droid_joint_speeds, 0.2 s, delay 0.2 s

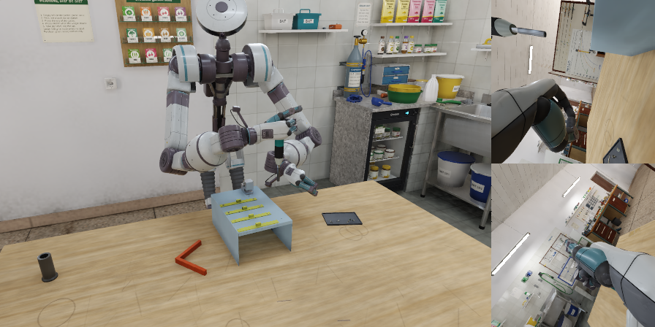R joints 48 14 -22 95 103 -63 33, 658 96 439, -55 84 5, 84 54 3, 0, tips 84 117 98, 32 51 85, 6 50 84. L joints 35 32 -50 109 -45 -74 37, 709 201 136, 54 65 -53, -82 29 -49, 0, tips 25 -49 133, 28 -65 135, 9 -55 81. Torso joints 530. Base. Camera 1755 -470 752, -88 30 -37, 33 94 -1

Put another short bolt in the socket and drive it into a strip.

[0.14, 0.01, -0.29, -0.08, 0.08, 0.29, -0.04, 1.00, 0.000, 0.000, 0.000, 0.000, 0.000, 0.000, 0.000, 0.000, 0.000, 0.14, 0.22, -0.27, 0.07, -0.12, 0.41, -0.34, 1.00, 0.000, 0.000, 0.000, 0.000, 0.000, 0.000, 0.000, 0.000, 0.000, -0.001, 0.000, 0.000, 0.00]
